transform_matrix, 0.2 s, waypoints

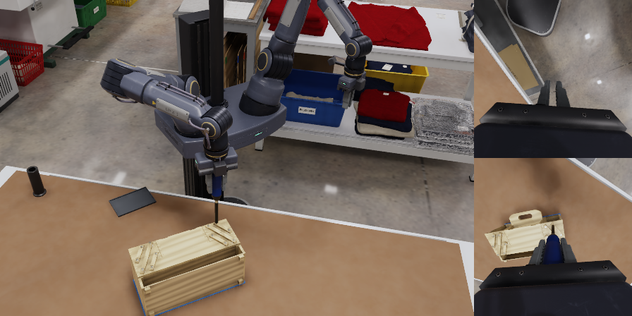R 477 -301 301, 0 -1 -100, 24 97 -1, 30. L 345 330 312, 0 -1 -100, -26 97 -1, 11. Base. Camera 1339 -799 1186, -66 43 -62, 54 84 2
right matrix: -0.972 0.236 -0.003 0.477 0.236 0.972 -0.007 -0.301 0.001 -0.008 -1.000 0.301; gripper: 0.030
left matrix: -0.965 -0.261 -0.004 0.345 -0.261 0.965 -0.011 0.330 0.007 -0.009 -1.000 0.312; gripper: 0.011
base: 0.000 0.000 0.000

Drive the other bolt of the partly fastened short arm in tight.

right matrix: -0.971 0.238 -0.005 0.477 0.238 0.971 -0.007 -0.301 0.003 -0.007 -1.000 0.301; gripper: 0.000
left matrix: -0.967 -0.254 0.008 0.344 -0.255 0.967 -0.008 0.330 -0.006 -0.010 -1.000 0.313
